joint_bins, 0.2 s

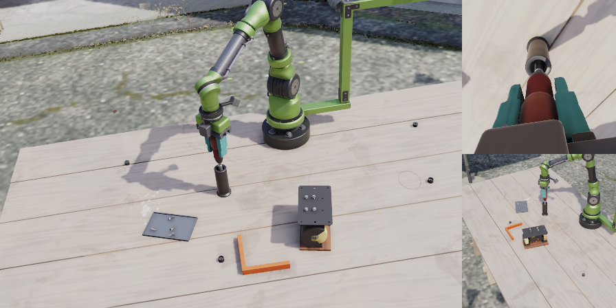R joints 39 6 -7 112 -19 72 -21, 242 -251 180, 0 0 -100, -72 -69 0, 35. Camera 1516 -245 1210, -77 2 -64, 11 99 -11

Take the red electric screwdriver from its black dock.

127 121 127 114 118 154 120 67
